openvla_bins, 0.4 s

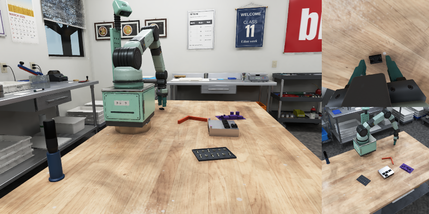R 10 -19 1614, 2 97 22, 49 18 -85, 56. Camera 372, -2 -98 -22

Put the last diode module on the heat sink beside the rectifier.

127 143 130 128 129 128 151
